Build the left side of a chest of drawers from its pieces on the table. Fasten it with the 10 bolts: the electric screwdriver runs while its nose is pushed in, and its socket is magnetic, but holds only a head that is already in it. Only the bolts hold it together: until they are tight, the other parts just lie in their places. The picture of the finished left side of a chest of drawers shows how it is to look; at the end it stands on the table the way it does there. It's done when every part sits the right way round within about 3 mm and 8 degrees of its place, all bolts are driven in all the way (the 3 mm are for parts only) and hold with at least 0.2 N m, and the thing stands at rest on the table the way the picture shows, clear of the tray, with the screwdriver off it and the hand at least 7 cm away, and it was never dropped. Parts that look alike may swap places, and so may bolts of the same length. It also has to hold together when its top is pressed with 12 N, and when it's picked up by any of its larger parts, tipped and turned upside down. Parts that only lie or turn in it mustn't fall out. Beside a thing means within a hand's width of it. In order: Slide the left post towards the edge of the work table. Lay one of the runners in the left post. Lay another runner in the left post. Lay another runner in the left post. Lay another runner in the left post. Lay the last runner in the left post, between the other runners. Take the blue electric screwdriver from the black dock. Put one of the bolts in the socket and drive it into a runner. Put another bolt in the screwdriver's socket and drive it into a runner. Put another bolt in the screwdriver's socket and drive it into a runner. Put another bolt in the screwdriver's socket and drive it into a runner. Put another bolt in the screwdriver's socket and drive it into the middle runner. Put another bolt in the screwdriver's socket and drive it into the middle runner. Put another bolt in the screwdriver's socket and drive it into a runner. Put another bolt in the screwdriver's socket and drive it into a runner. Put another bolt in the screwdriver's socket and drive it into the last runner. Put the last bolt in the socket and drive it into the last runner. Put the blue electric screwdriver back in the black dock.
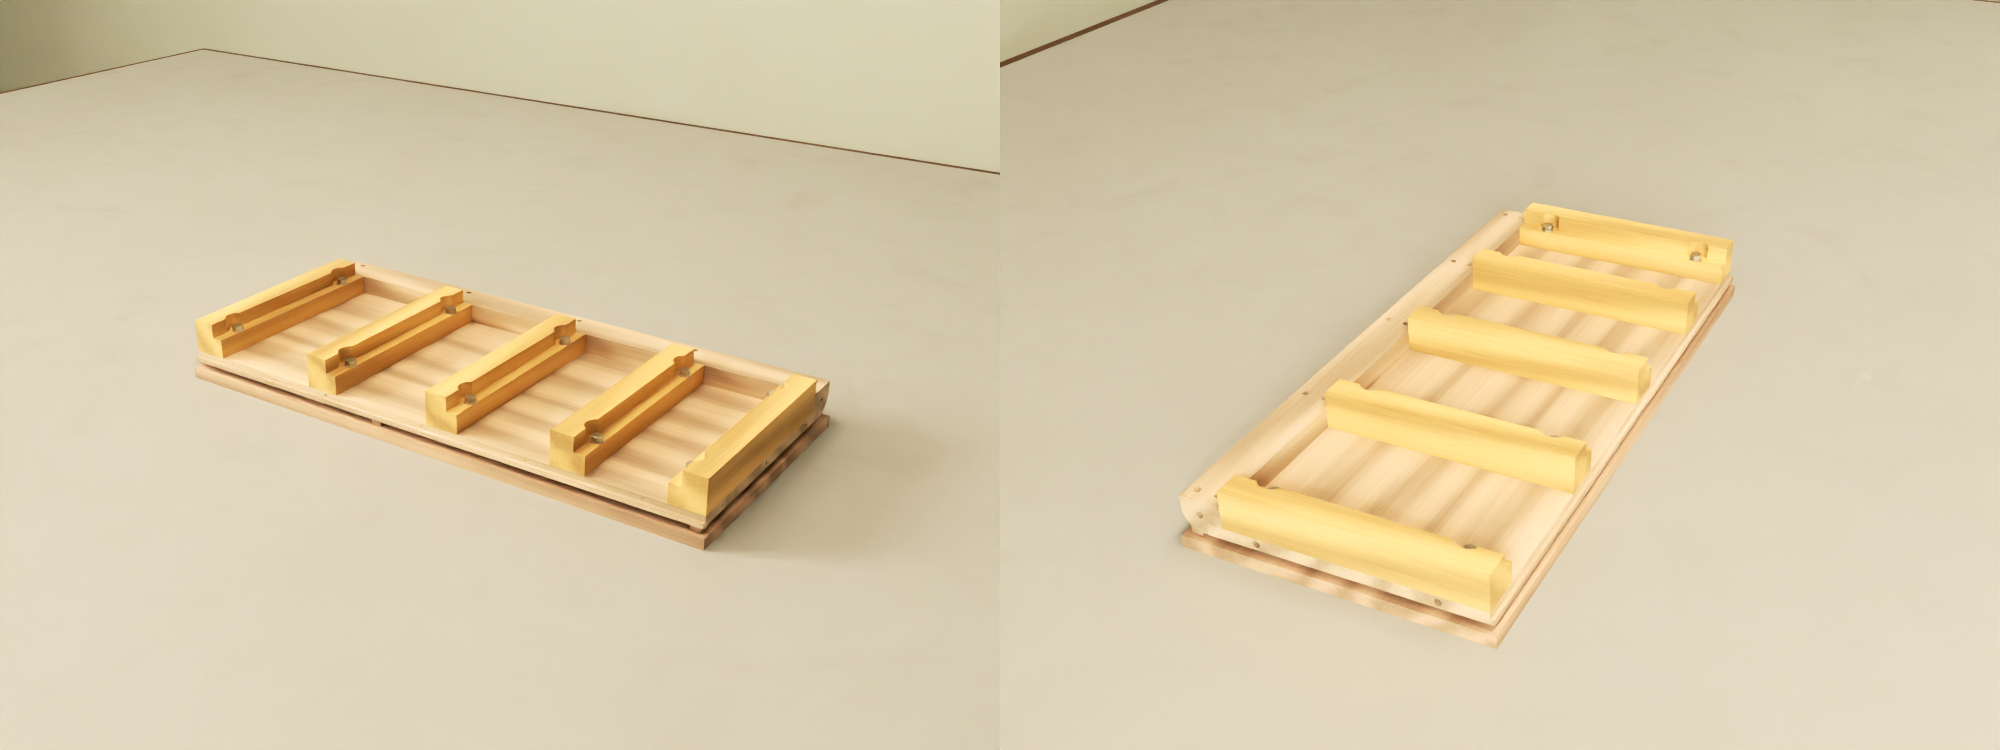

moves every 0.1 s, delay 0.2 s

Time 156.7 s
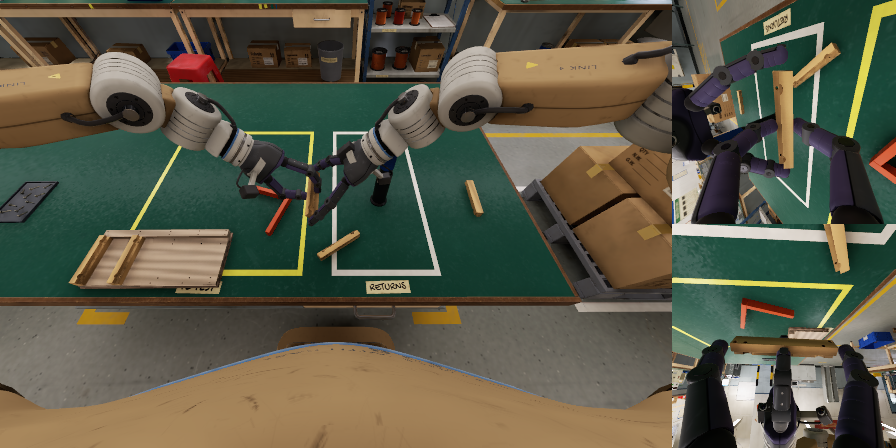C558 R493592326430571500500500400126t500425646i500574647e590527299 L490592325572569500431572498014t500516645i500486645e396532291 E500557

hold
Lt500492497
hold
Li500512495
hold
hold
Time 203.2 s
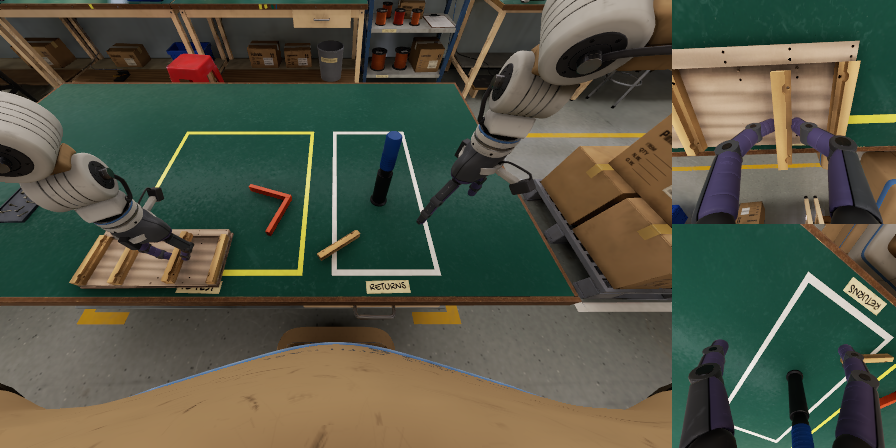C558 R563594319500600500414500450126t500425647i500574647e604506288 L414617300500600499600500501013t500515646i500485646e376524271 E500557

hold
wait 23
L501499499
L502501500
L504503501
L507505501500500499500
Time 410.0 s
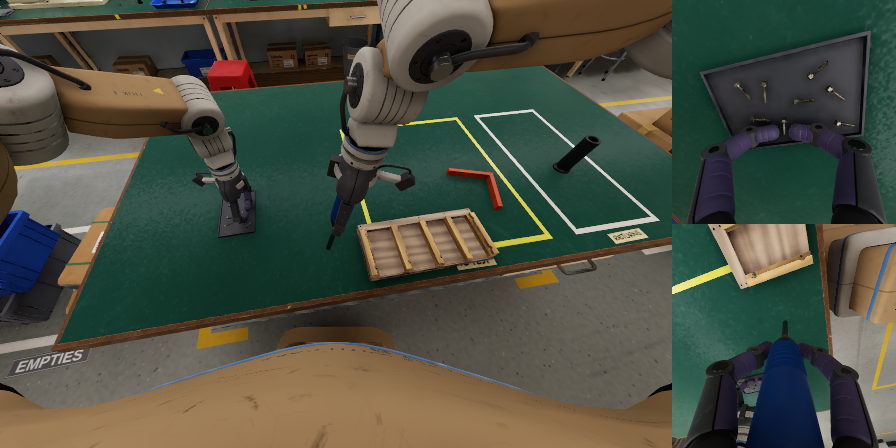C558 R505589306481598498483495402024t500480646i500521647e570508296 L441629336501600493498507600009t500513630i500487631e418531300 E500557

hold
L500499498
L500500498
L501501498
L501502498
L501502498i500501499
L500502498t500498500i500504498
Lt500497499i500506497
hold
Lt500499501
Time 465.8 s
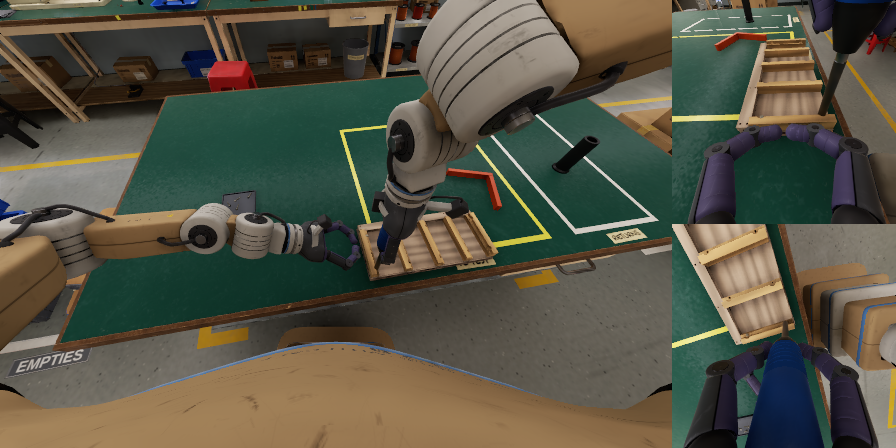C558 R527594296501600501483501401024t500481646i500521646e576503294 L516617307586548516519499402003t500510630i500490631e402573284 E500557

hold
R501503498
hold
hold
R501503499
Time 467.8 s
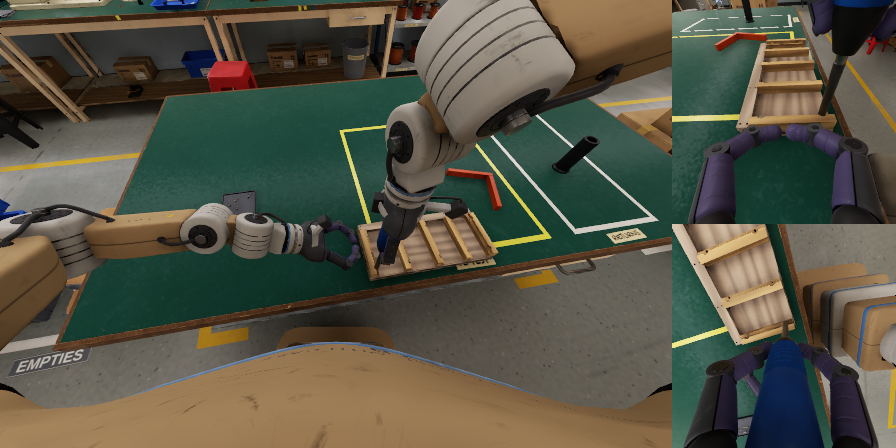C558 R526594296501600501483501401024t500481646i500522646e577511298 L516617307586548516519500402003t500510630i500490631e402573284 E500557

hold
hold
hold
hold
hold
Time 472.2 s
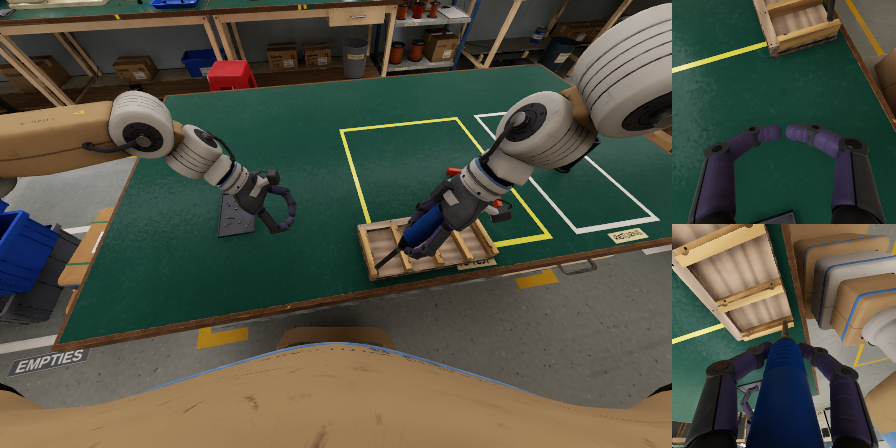C558 R538592297463593493485487402024t500480646i500521647e615521286 L473611321549587495485503401003t500510630i500490631e397535292 E500557

R497487499 L456501508511528527500t500502500i500498500
R495487500500500499500 L462504517511533520500
R490486501500500498500 L468508525510537515500t500502500i500498500
R481484504501500497500 L472509532509541509500
R473485506501500496500 L475510535507544506500t500501500
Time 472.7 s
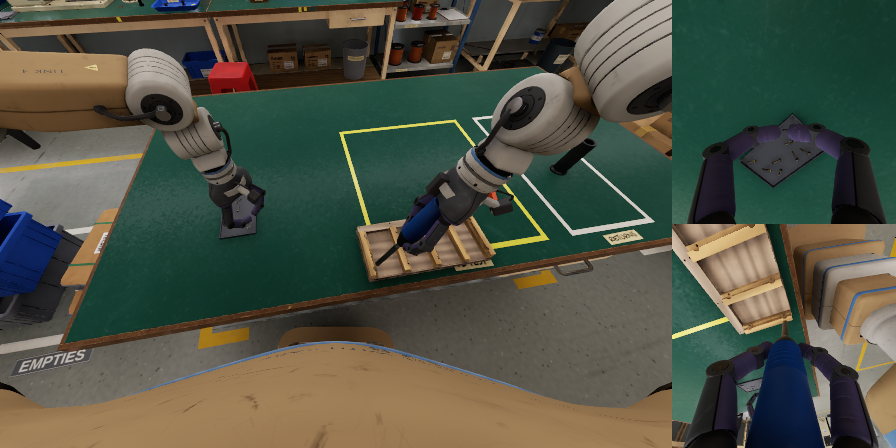C558 R535588298467594494485489402024t500480646i500521647e610517289 L449616327504600502436504423007t500512630i500489631e406526296 E500557

R467487507501500495500 L477510535505546505500e510500503
R463490508501500495500e452486509 L480508532504548505500
R463491508502500495500 L485505526503543505500e510507504
R463491509502500495500e449483503 L488503521502538505500
R469497508501500496500e456486500 L491504512501527504500e508510504
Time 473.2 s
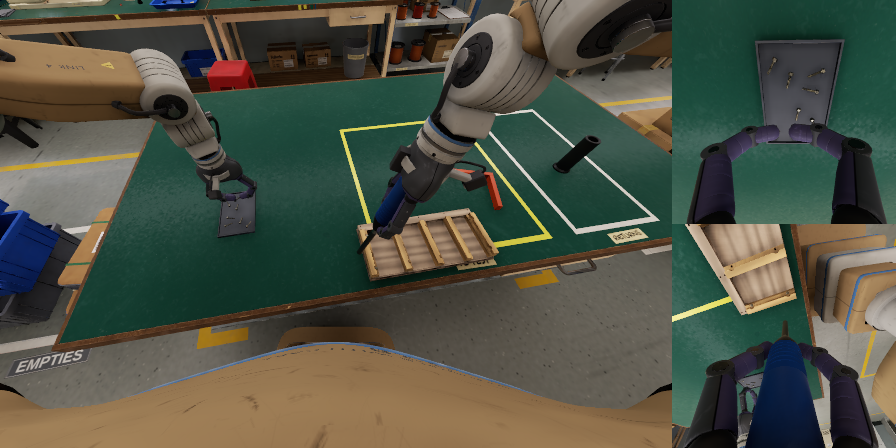C558 R519579302475597495484491402024t500480646i500521647e587506293 L436618344500599511400501496009t500513630i500487631e410524296 E500557

R473501507502500497500 L495501508501518502500
R483507504502501498500 L498501503501509501500
R491512502501501499500
R497515500
R500515499
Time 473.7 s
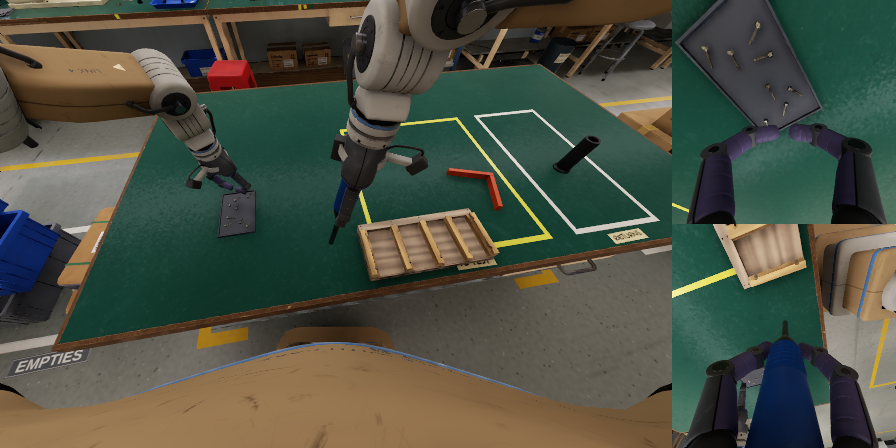C558 R505581306482598497483494402024t500480646i500521647e570504294 L433621350501599512406497533009t500513630i500487631e412526298 E500557

R501511498
R501506499
R501502499
hold
hold
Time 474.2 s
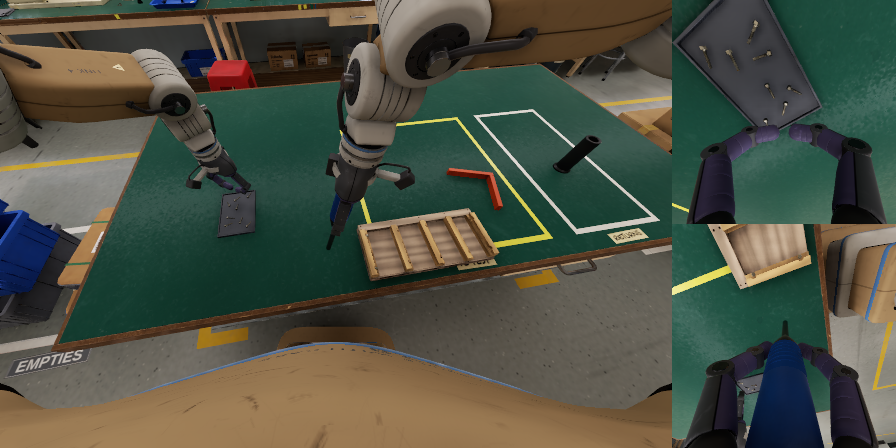C558 R505588306482598498483494402024t500480646i500521647e569508296 L433621350500599512406496533009t500513630i500487631e412526298 E500557

hold
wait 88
L500501498498499499500
L500504498496497498500
L499509497494495497500
L498514496492493496500
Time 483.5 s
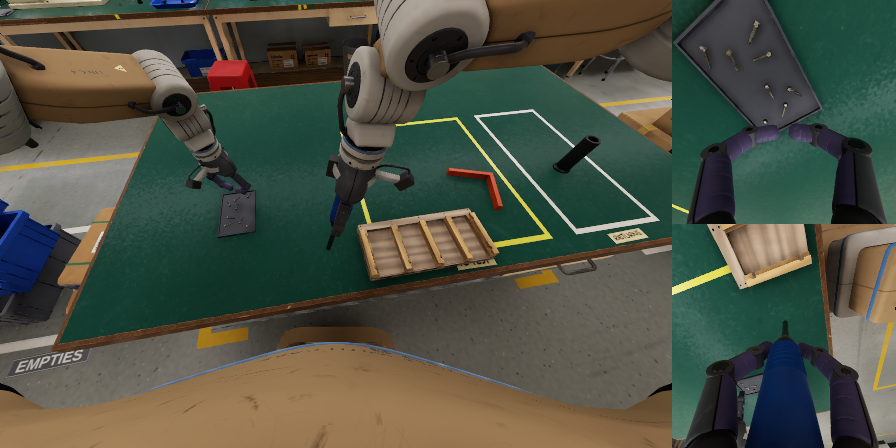C558 R505588306482598498483495402024t500480646i500521647e570508296 L433622350502600509405499531009t500513630i500487631e413528298 E500557

L499514497493494496500
L500511497495496497500e516522504
L500507497
L501504497499499500500
hold
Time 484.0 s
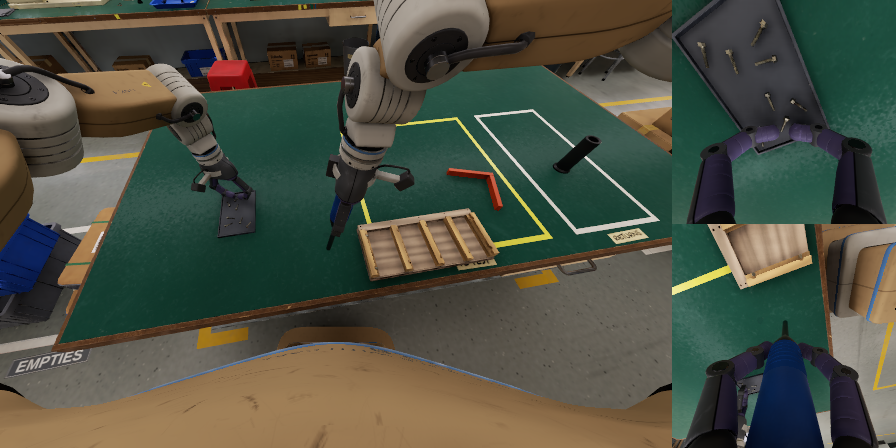C558 R505589306482598498483495402024t500480646i500521647e570508296 L432629349507600499403507522009t500513630i500487631e419537300 E500557

hold
hold
Lt500501501
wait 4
L501500497t500501502
L501501497
L501502497
Lt500500501i500501499
L501501497t500498500i500504498
Lt500497499i500506497
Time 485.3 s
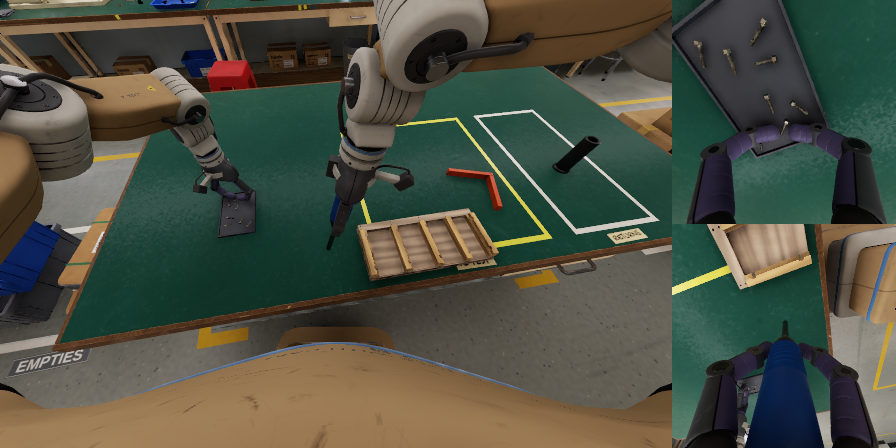C558 R504589306482598498483495402024t500480646i500521647e569508296 L432630349507600499403507522008t500513629i500488631e420538300 E500557

hold
Li500504499
L501500497t500499501
hold
L501500498t500499501i500502500
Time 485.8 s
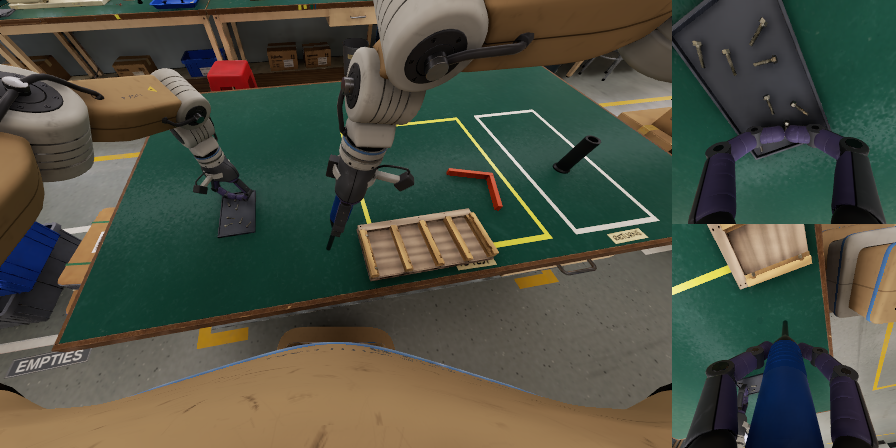C558 R505589306482598498483495402024t500480646i500521647e570508296 L432630349507600499403507522000t500509627i500494628e420538300 E500557

L501501498t500499501
Lt500499501i500503499
hold
hold
hold
Lt500499501
R501498499
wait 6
Le506515500
hold
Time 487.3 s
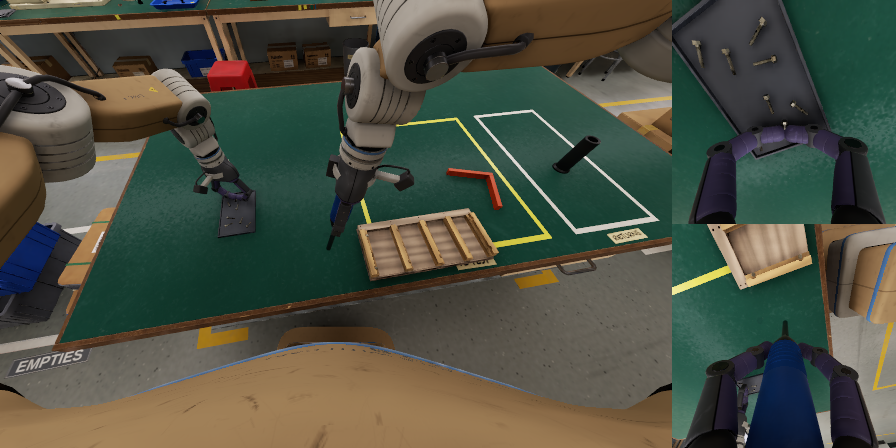C558 R505589306482598498483495402024t500480646i500521647e570508296 L432630350507600499403507522000t500508627i500494628e420538301 E500557

R501498499 Lt500499501
L500499496
L501497496
L501495497i500504498
L501493497t500498500
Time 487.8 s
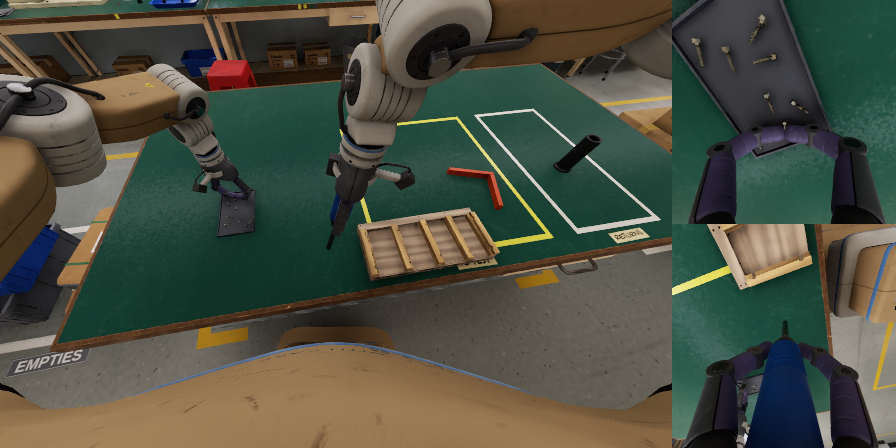C558 R505588306482598498483495402024t500480646i500521647e570508296 L432629349507600499403507522000t500508628i500493629e420540300 E500557

L501490497501500503500i500504498
L501489497502500506500
L501492497501500506500t500497498
L501496497i500504498
hold
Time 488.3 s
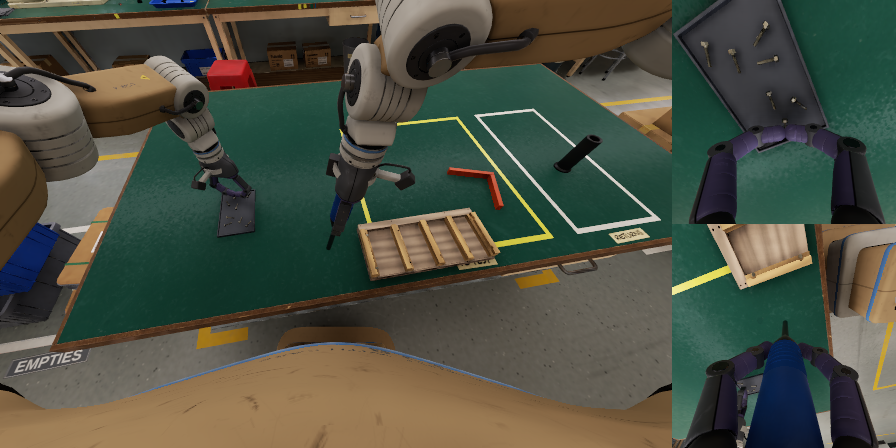C558 R505588306482598498483495402024t500480646i500521647e570508296 L432626349502600500402502522000t500508629i500494629e420537300 E500557

hold
hold
hold
L501498497
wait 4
Li500504499
hold
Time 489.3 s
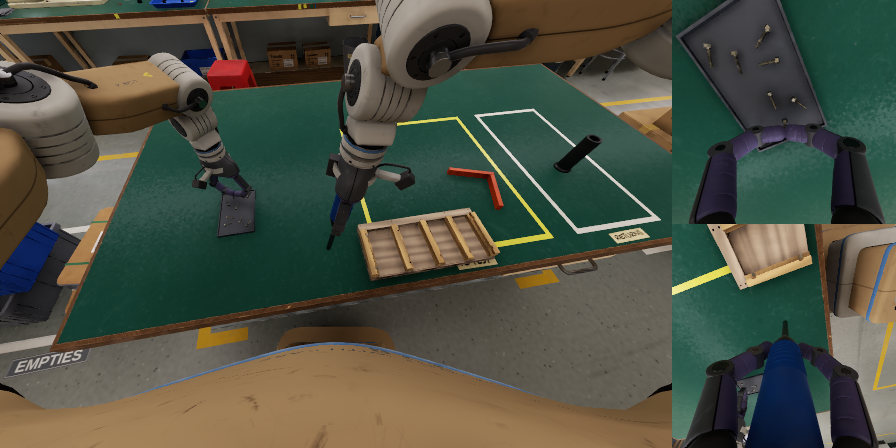C558 R505588306482598498483495402024t500480646i500521647e570508296 L432625349500600500402500522000t500508629i500494629e421537300 E500557

Lt500496498
hold
hold
Li500505497
hold
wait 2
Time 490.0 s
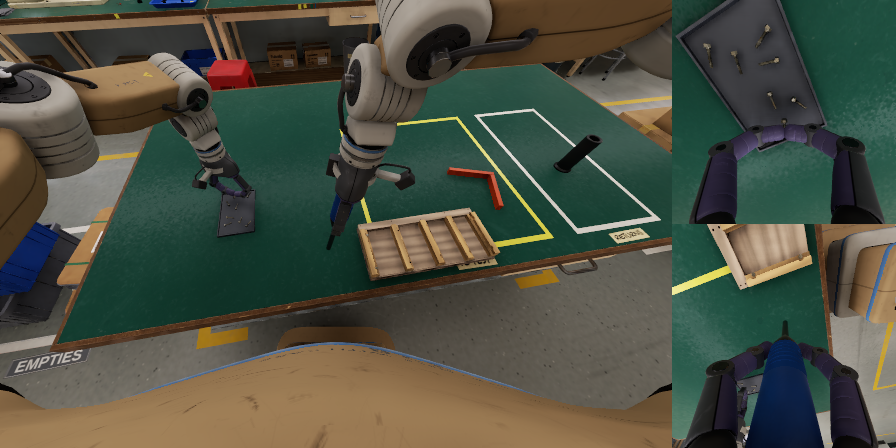C558 R505588306482598498483495402024t500480646i500521647e570508296 L432625349500600500402500522000t500508629i500494630e421537300 E500557

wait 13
L501498496501499500500
R501497500 L503498495501497500500
L506498491500493500500
R502497500 L508498488500489500500
L510498485500486500500e494498498
R501497500 L513498482500484500500
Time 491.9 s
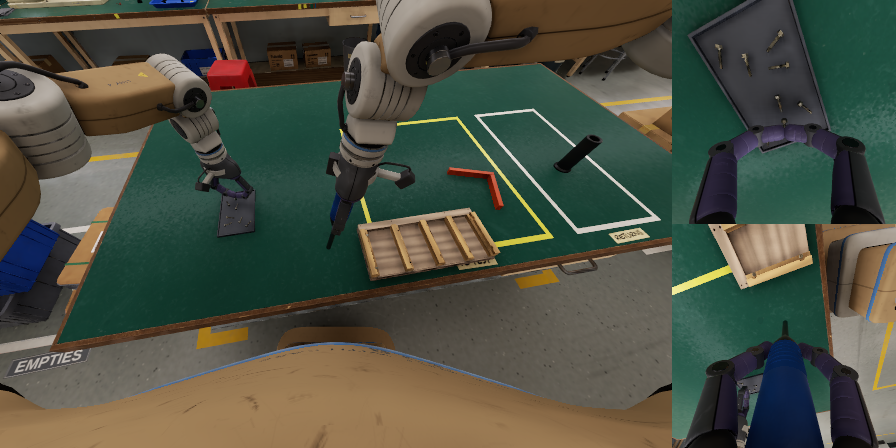C558 R505588306482598498483495402024t500480646i500521647e570507295 L434625346500600501401500512000t500508629i500494630e417536299 E500557

L514498480500483500500e494497498
L513499480499482500500e495496499
L513498481500482500500
L514499480500482500500e498497499
L514496483500483500500e502492500
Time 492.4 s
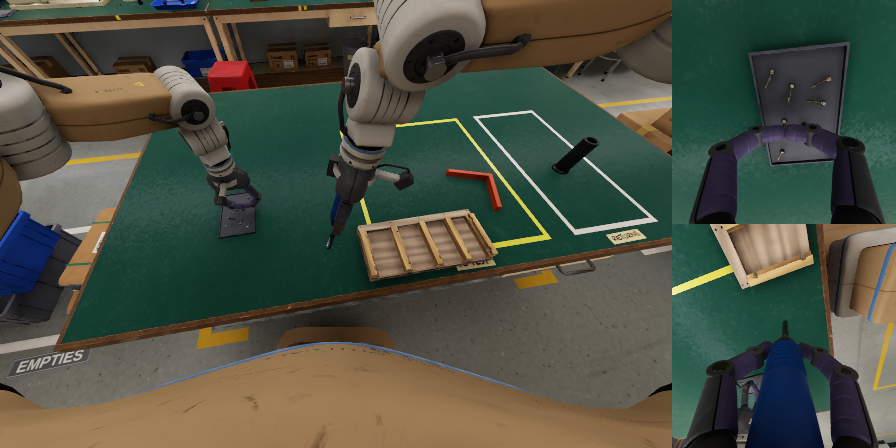C558 R505588307482598497483494402024t500480646i500521647e570508296 L441625337499600501402500480000t500508629i500494630e411535298 E500557

R501499499500499500500 L514499482499483500500
L514499481499482500500e501501501
Re498496499 L515496482500482499500e503495501
L514498481499482500500
L514497483500482500500e505498501
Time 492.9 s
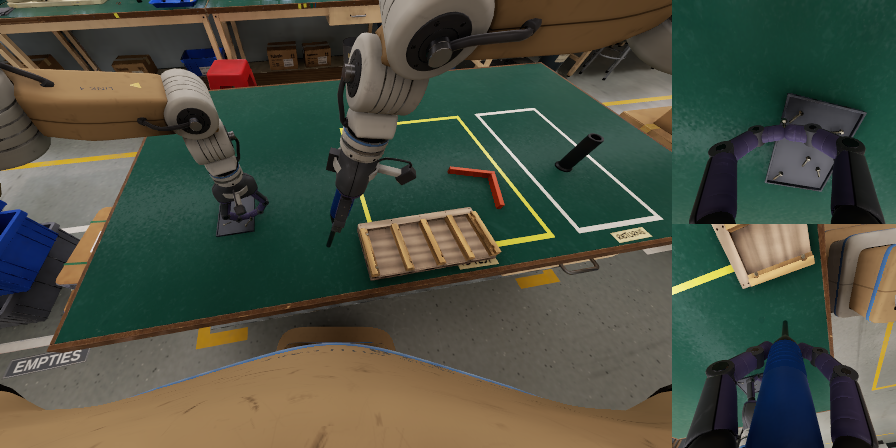C558 R505586307482598497484494402024t500480646i500521647e570506295 L449624328499600500414500449000t500508629i500494630e411531298 E500557

L514500482500483500500e505498502
Re498498501 L515498482500482500500
L514497482499482499500
L513499481499483499500
L513500481500483500500e507500502
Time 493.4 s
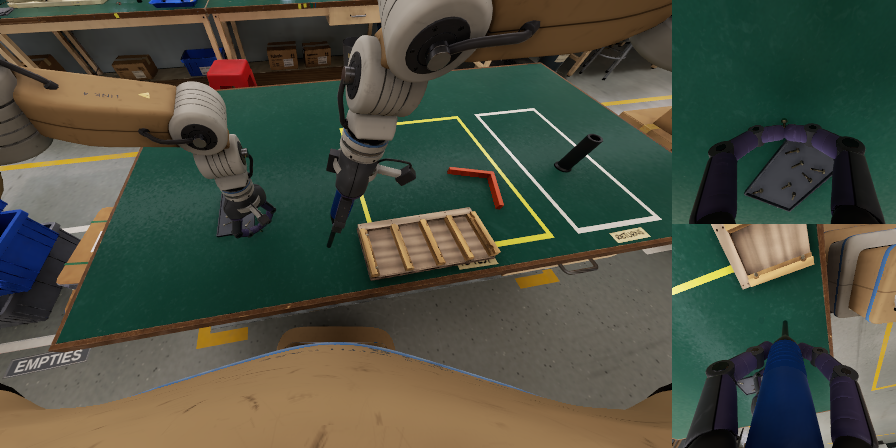C558 R505588307482598498484495401024t500480646i500521647e569507295 L457625319499600500436500423000t500507629i500494630e413531299 E500557

Ri500460477 L514498482500482500500
L514498482500482500500
L514499483500483499500
L513498486500485497500
L513498488500487495500
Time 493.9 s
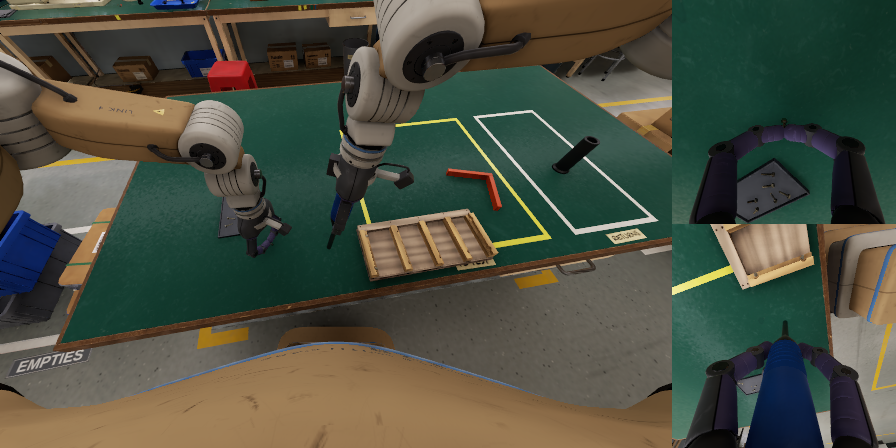C558 R505589307482598497484494401024t500480646i500521647e569508296 L464626310500600500464500407000t500507629i500494630e416533300 E500557

L513498491501490491500
L511499494501493488500
L511499496501494486500
L511500498502495485500
L512500499502496485500
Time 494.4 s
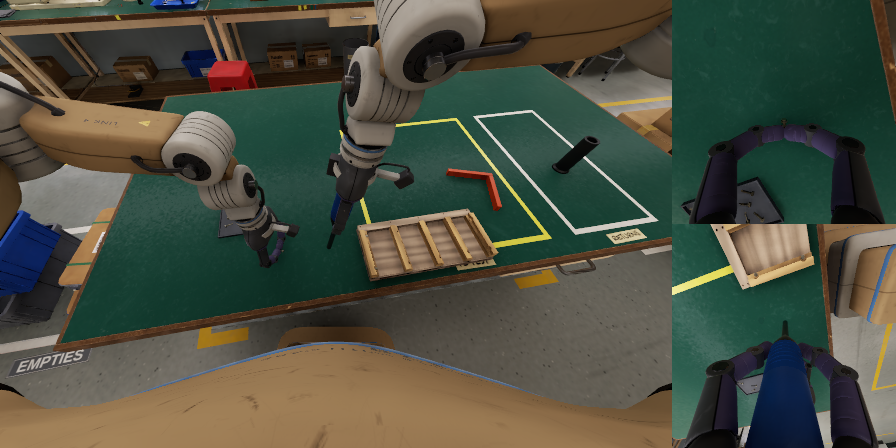C558 R505589307482598497484494401024t500480646i500521647e569508296 L471626307517598502482506402000t500507629i500494630e409538297 E500557

L512500498501496484500
L512500497501496484500
L512500498501496484500
L512500498501496484500
L511500498500496484500
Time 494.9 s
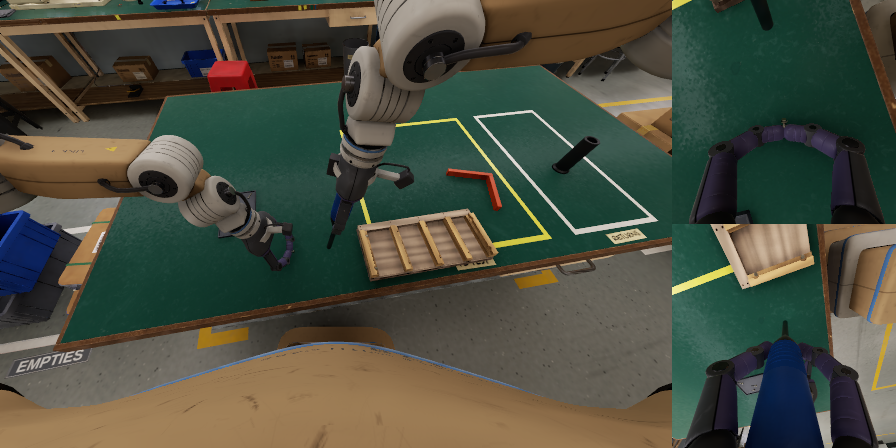C558 R505589307482598497484494401024t500480646i500521647e569508296 L478626306544589507493511401000t500507629i500494630e396547290 E500557

L511500498500496484500
L512500498500496484500
L512500498500497484500
L512500498500497484500
L512501498500497484500
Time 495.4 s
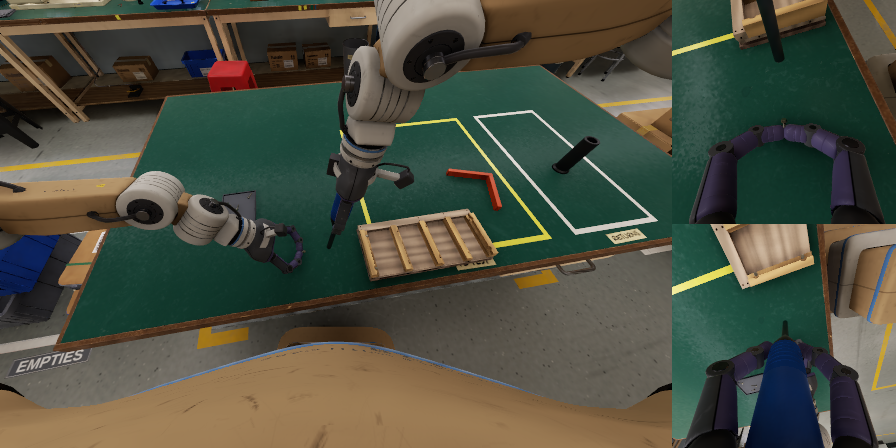C558 R505589307482598497484494401024t500480646i500521647e570508296 L485626306567573511503511401000t500507629i500494630e387557281 E500557

L512501497499497484500
L512500497499497484500e497518489
L512500498499497484500
L512500499499497484500
L513500498499498483500
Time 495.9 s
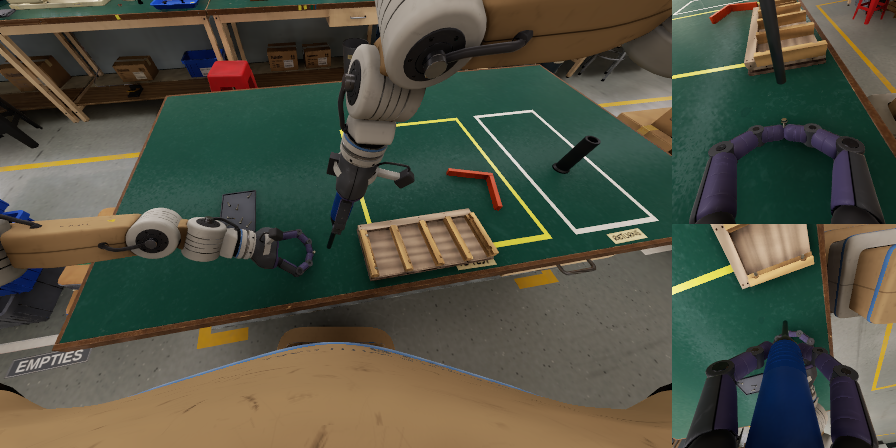C558 R505588307482598497484494401024t500480646i500521647e570507296 L491625306585551514512507401000t500507629i500494630e385566274 E500557

L513502497499498484500
L512502498499498485500i500504498
L511501499499498487500
L509501499499499490500
L506501498500499494500
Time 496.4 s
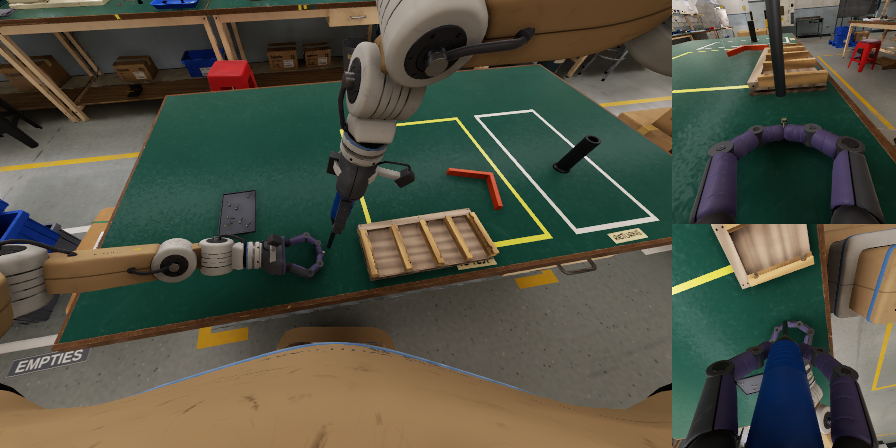C558 R505588307482598497484494401024t500480646i500521647e570507296 L497626305595525516517501401000t500507629i500494630e389578269 E500557

L504501498500499497500
L503501499
L503500500
L502500500
hold
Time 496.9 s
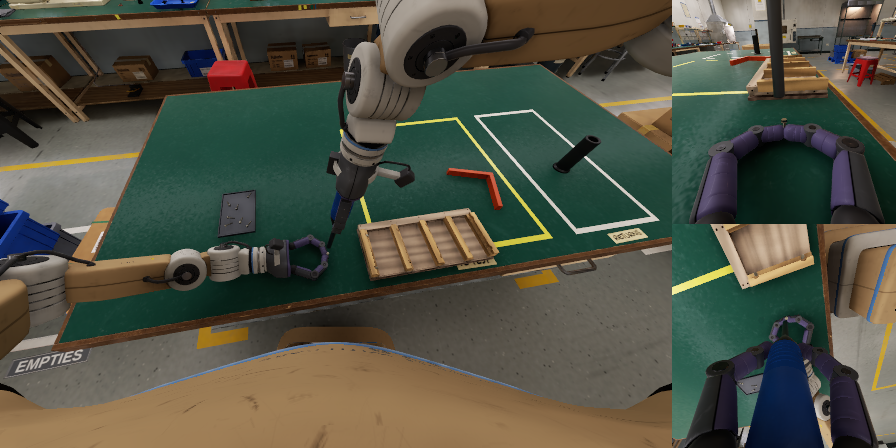C558 R505588307482598497484494401024t500480646i500521647e570507296 L499627305597520517517499402000t500507629i500494630e391581268 E500557

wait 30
R502501498
R502505497
R501508496
R500509497
R500507498
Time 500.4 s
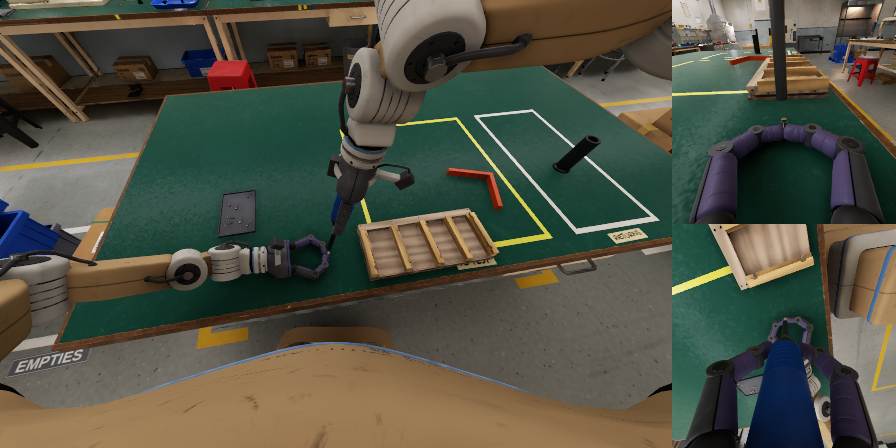C558 R505590307482598497484494401024t500480646i500521647e570509296 L499627305597520517517499402000t500507629i500494630e391581268 E500557

R500504498
R500501498 L501498499
R501500499
R501500499
hold
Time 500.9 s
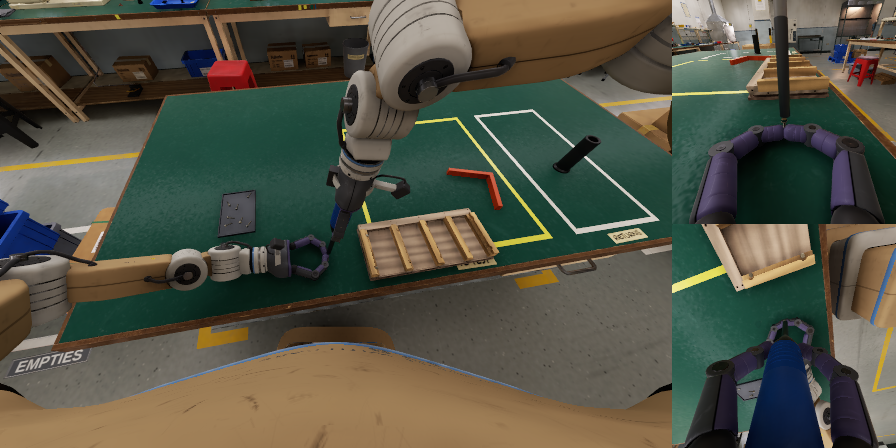C558 R504594306482598497484494401024t500480646i500521647e569511297 L499627305597520517517499402000t500507629i500494630e391581268 E500557

R501499498
R501500499
R500500499
R500501499
hold
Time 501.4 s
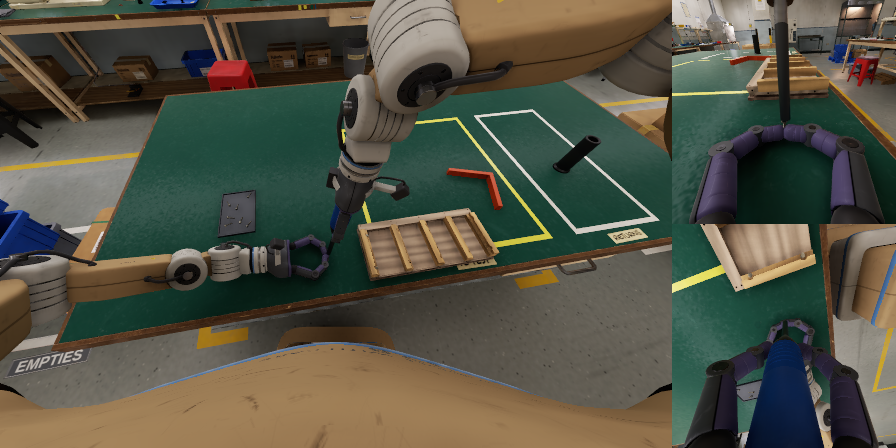C558 R504595306482598497484494401024t500480646i500521647e569511297 L499627305597520517517499402000t500507629i500494630e391581268 E500557

R501502499
R500503498
R500504498
R500505499
hold
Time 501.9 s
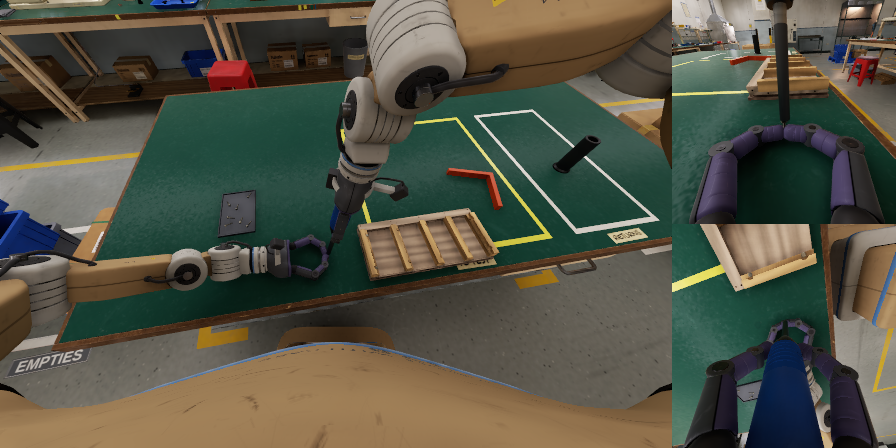C558 R504595306482598497484495401024t500480646i500521647e568512298 L499627306597520517517499402000t500507629i500494630e391581268 E500557

R500504498
hold
hold
R501501499
R502498498
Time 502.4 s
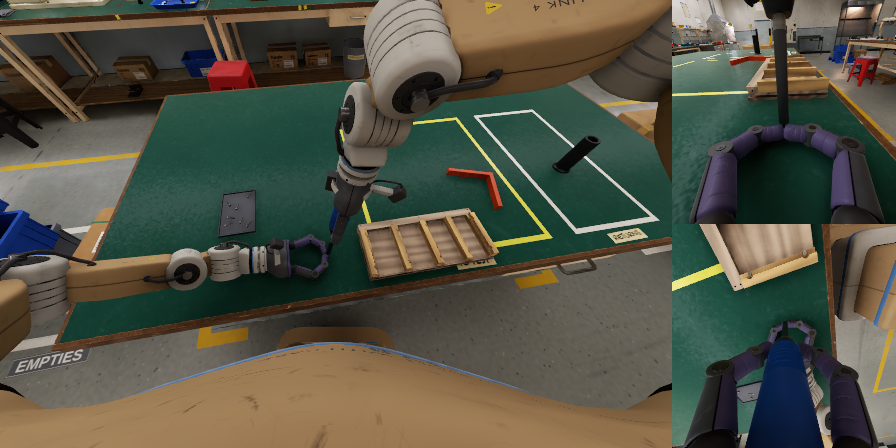C558 R504596307482598498484495401024t500480646i500521647e568512298 L499627306597520517517499402000t500507629i500494630e391581269 E500557

R502495498
R502492499
R503490499
R503487499t500527487
R502486499
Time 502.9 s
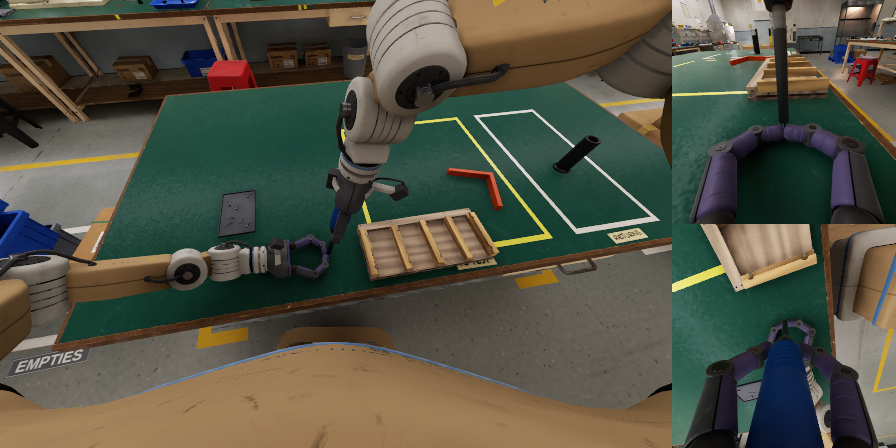C558 R504594306482598498484495401024t500480646i500521647e569511297 L499627305597520517517499402000t500507629i500494630e391581268 E500557

R501485500
R500486500 Lt500498499i500504498
hold
R502502499
Lt500497499i500505498
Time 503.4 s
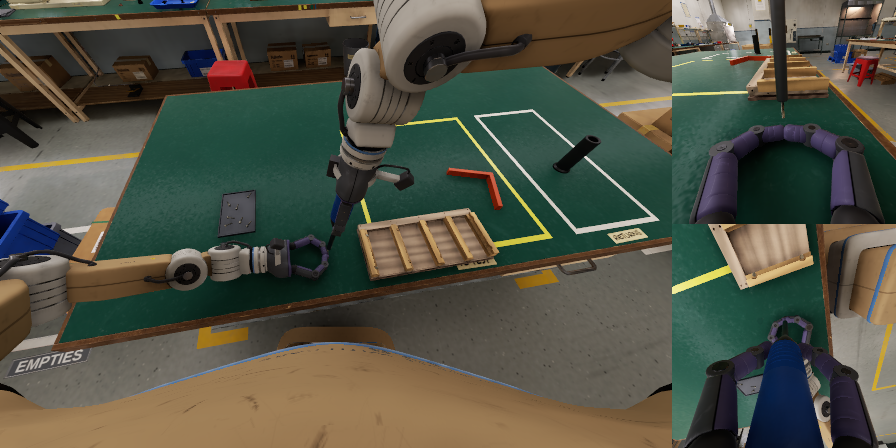C558 R505588307482598497484494401024t500480646i500521647e570507296 L499627305597520517517499402000t500506629i500495630e391581268 E500557

hold
Li500505497
hold
hold
hold
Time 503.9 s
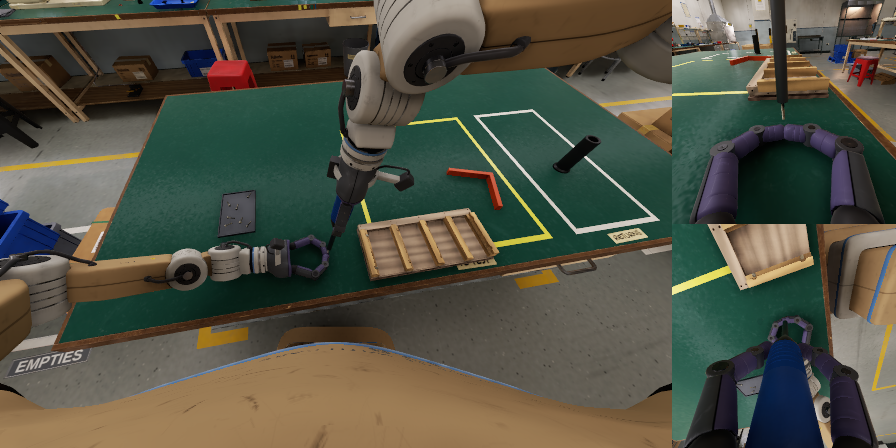C558 R505589307482598497484494401024t500480646i500521647e570508296 L499627305597520517517499402000t500506630i500495630e391581268 E500557

hold
hold
hold
hold
hold
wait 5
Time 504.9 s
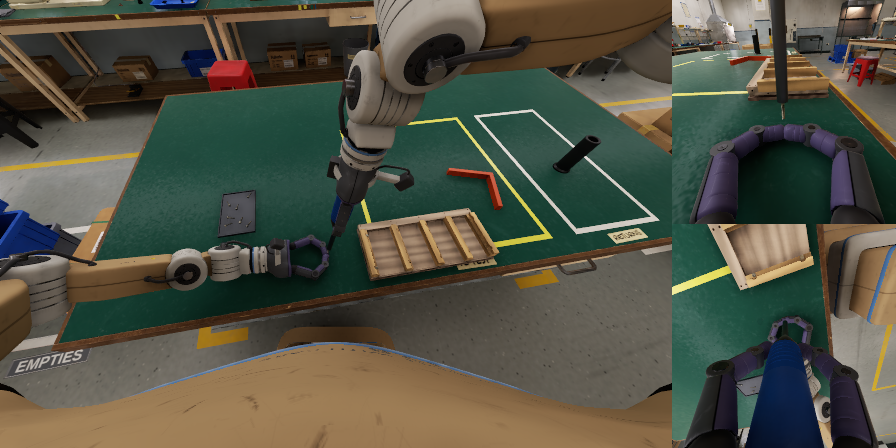C558 R505589307482598497484494401024t500480646i500521647e570508296 L499627305597520517517499402000t500506630i500495630e391581268 E500557

hold
hold
hold
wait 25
R501495499 L500498499
R502491499 L500497499i500504498
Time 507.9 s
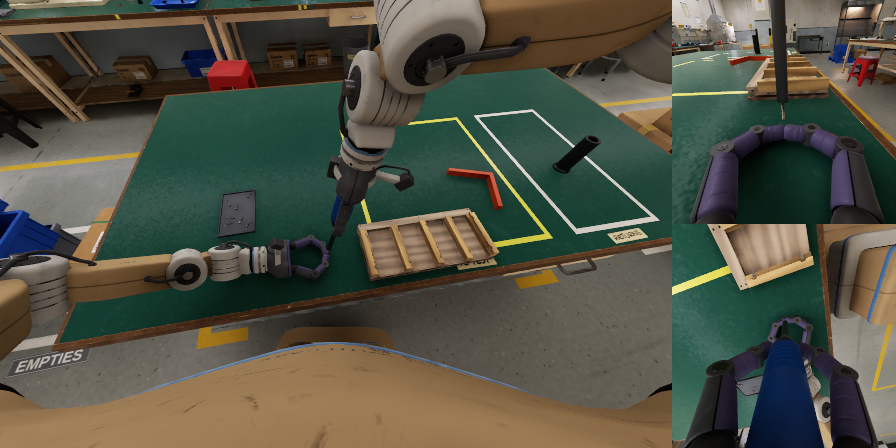C558 R505589307482598497484494401024t500480646i500521647e570508296 L499627305597520517517499402000t500506630i500495630e391581268 E500557

R507488501501500499500 L500496499i500505497
R514487504501500498500 L500494499
R524487508500500497500 L500493499t500498499i500504498
R533489511500500495500 L500493499t500501500i500500499
R541492513501500494500e517488494 L503489500t500504500i500496500
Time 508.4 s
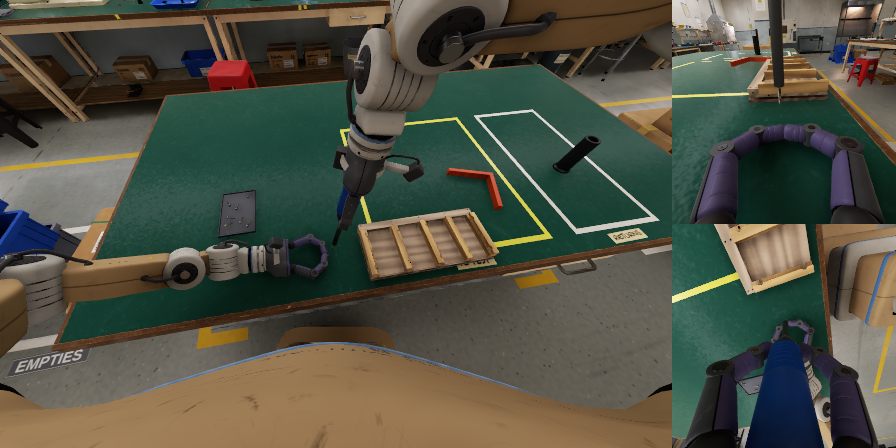C558 R511584309485599498484496401024t500480646i500521647e573505295 L499625305597520517517499402000t500506630i500495630e390580268 E500557

R545494515502500494500e518484491 L507484500i500495500
R546496515501500493500 L514482501500500501500
R545497514501500493500 L522480502500500503500
R537500511501500494500 L529481504499500506500
R529503508501500496500 L534484504498500509500
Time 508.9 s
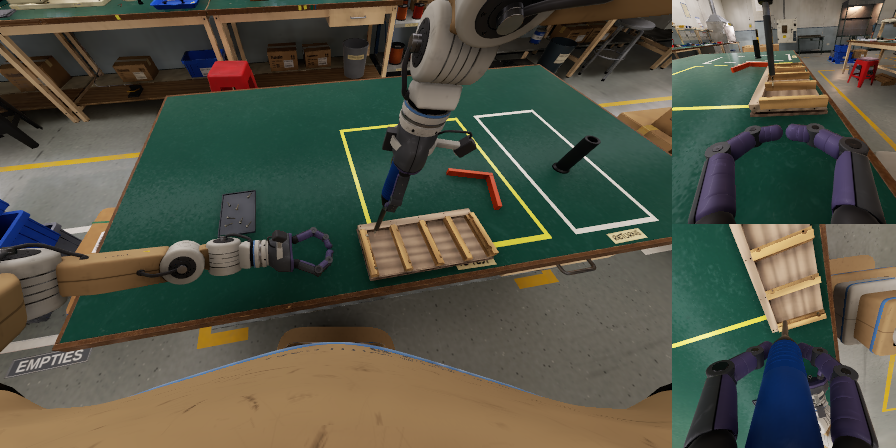C558 R534583317496600500483499401024t500480646i500521647e583499291 L504618306596522517518499402003t500510630i500491630e391578271 E500557

R518505505501501497500 L534491503498500511500
R509506502 L532497503499499512500e529492527
R503505500 L525501503499499510500
R501503499 L518502502499500507500
L510502501499500504500
